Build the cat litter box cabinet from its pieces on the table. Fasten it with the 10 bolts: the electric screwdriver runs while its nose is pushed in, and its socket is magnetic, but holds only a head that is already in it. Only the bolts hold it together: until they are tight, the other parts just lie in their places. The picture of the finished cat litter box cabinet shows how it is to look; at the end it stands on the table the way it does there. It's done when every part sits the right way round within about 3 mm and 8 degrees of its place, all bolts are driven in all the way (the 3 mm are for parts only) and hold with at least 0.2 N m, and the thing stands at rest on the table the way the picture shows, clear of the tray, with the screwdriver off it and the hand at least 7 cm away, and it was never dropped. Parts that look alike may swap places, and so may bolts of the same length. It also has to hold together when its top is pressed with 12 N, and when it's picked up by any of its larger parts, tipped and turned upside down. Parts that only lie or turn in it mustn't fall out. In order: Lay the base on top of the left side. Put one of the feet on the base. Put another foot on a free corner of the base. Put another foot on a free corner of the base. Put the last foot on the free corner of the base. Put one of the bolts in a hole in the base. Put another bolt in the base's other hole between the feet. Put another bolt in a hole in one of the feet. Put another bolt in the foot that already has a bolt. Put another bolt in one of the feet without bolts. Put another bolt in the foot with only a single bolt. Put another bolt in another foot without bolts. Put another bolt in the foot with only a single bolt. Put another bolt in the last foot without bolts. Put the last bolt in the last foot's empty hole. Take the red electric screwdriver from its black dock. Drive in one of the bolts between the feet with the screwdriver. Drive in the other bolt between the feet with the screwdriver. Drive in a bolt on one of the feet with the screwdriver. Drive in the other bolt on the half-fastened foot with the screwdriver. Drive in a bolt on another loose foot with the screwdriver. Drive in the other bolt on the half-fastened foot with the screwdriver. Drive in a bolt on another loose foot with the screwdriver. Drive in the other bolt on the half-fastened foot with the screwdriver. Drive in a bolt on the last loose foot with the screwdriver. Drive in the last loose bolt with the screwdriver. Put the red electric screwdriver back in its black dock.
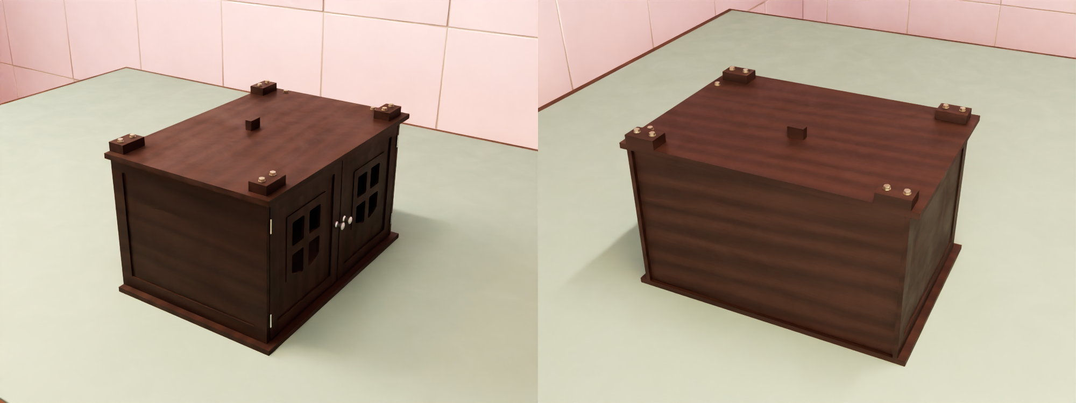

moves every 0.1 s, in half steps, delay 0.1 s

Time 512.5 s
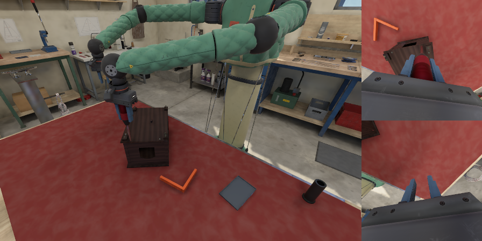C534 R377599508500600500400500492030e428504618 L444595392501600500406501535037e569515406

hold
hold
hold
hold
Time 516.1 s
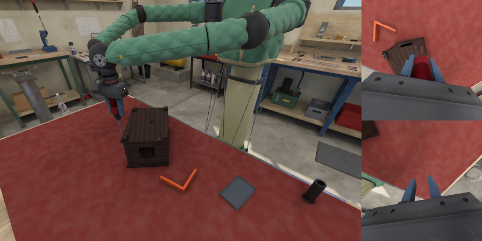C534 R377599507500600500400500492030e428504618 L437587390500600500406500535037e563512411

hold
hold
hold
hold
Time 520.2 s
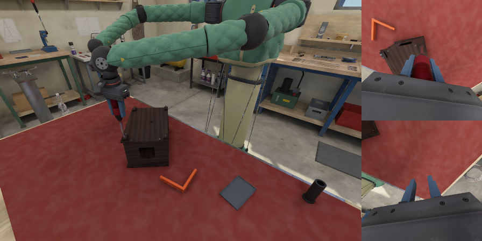C534 R377599508500600500400500492030e428504618 L437590393500600500406500535037e562513411

hold
L504502501
hold
hold
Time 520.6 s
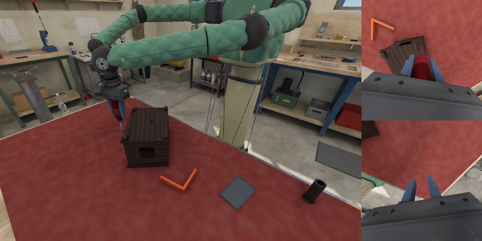C534 R377599508500600500400500492030e428504618 L437590393500600500406500535037e563513411

L504504499
hold
hold
L501500506
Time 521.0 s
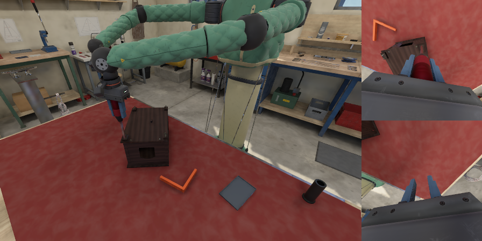C534 R377599508500600500400500492030e428504618 L437590392502600499406502535037e562513412

hold
L501502506
hold
hold
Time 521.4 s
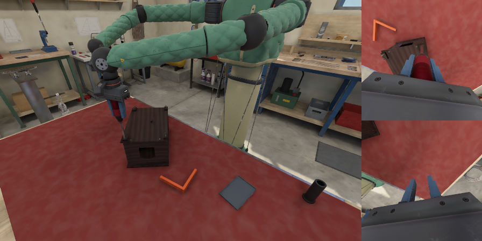C534 R377599508500600500400500492030e428504618 L437591392502600498406502535037e562513412

hold
hold
L501502506
hold
hold
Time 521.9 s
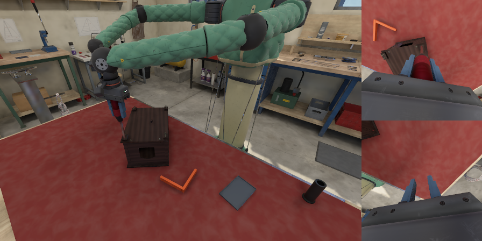C534 R377599508500600500400500492030e428504618 L437591392502600498406502535037e562513412

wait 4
L501502504
hold
L503502505
L502502507
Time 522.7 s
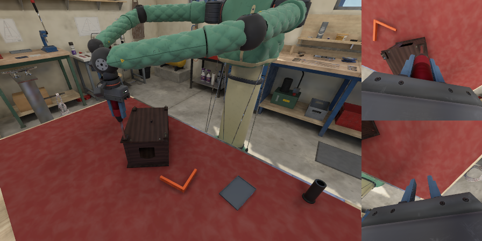C534 R377599508500600500400500492030e428504618 L437591392502600499406502535037e562513412

hold
L502502509
L500502508
hold
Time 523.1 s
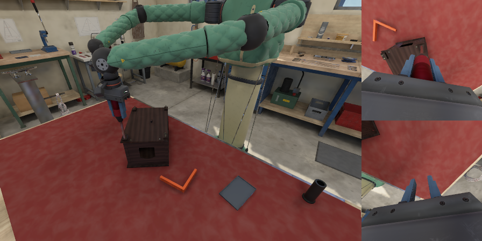C534 R377599508500600500400500492030e428504618 L438591392502600498406502535037e562513411

hold
L498504508
L499502506
L499502506
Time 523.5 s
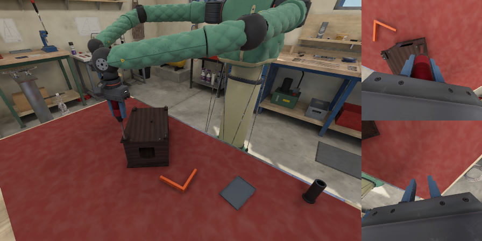C534 R377599508500600500400500492030e428504618 L437591392502600498406503535037e562513412

hold
L501504504
L501502504
hold
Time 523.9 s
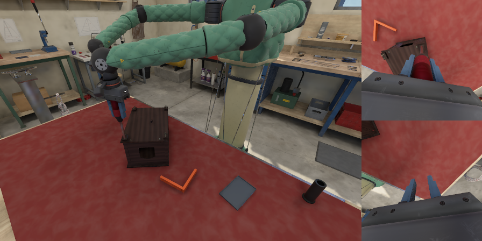C534 R377599508500600500400500492030e428504618 L437591392502600498406503535037e561513412

hold
L502502507
hold
L501504506
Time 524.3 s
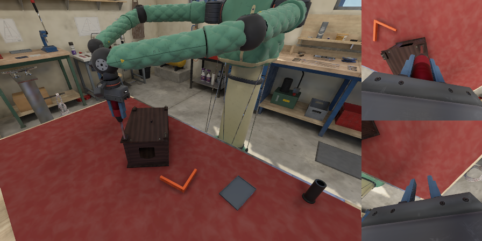C534 R377599508500600500400500492030e428505618 L438591392502600498406502535037e562513412

hold
L500502508
hold
hold
